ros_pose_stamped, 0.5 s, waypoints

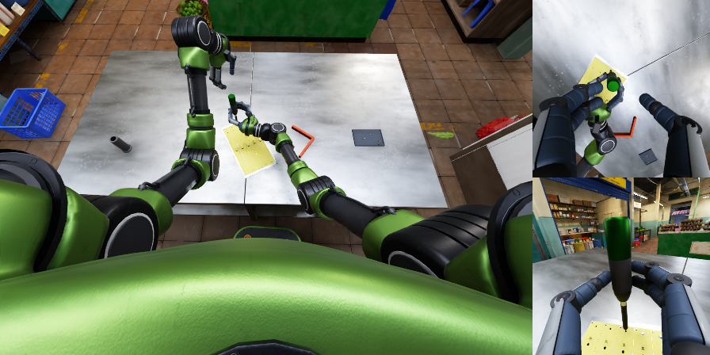R 679 182 898, 76 65 2, 65 -76 2, 23, tips 0 -20 144, 12 20 146, -12 20 146. L 692 191 1050, 16 1 -99, 86 -49 14, 50, tips 0 34 145, 12 -33 147, -12 -33 147. Base. Camera 91 4 1576, 36 2 -93, 6 -100 0
right_pose: {position: {x: 0.6793, y: 0.1824, z: 0.8979}, orientation: {x: -0.655, y: -0.248, z: -0.673, w: 0.240}}
right_gripper: {position: 0.0232}
right_thumb: {thumb_x: 0.0000, thumb_y: -0.0205, thumb_z: 0.1441}
right_index: {index_x: 0.0115, index_y: 0.0202, index_z: 0.1455}
right_middle: {middle_x: -0.0115, middle_y: 0.0195, middle_z: 0.1456}
left_pose: {position: {x: 0.6922, y: 0.1912, z: 1.0498}, orientation: {x: 0.860, y: 0.504, z: 0.070, w: 0.038}}
left_gripper: {position: 0.0498}
left_thumb: {thumb_x: 0.0000, thumb_y: 0.0340, thumb_z: 0.1452}
left_index: {index_x: 0.0115, index_y: -0.0331, index_z: 0.1465}
left_middle: {middle_x: -0.0115, middle_y: -0.0327, middle_z: 0.1467}
base: {forward: 0.0000, left: 0.0000, turn_left: 0.000}

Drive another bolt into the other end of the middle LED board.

right_pose: {position: {x: 0.6790, y: 0.1826, z: 0.8943}, orientation: {x: -0.654, y: -0.248, z: -0.673, w: 0.240}}
right_gripper: {position: 0.0084}
right_thumb: {thumb_x: 0.0000, thumb_y: -0.0032, thumb_z: 0.1380}
right_index: {index_x: 0.0115, index_y: 0.0052, index_z: 0.1397}
right_middle: {middle_x: -0.0115, middle_y: 0.0047, middle_z: 0.1403}
left_pose: {position: {x: 0.6921, y: 0.1910, z: 1.0498}, orientation: {x: 0.860, y: 0.504, z: 0.070, w: 0.037}}
left_gripper: {position: 0.0499}
left_thumb: {thumb_x: 0.0000, thumb_y: 0.0339, thumb_z: 0.1453}
left_index: {index_x: 0.0115, index_y: -0.0325, index_z: 0.1464}
left_middle: {middle_x: -0.0115, middle_y: -0.0331, middle_z: 0.1467}
base: {forward: 0.0001, left: 0.0000, turn_left: 0.001}
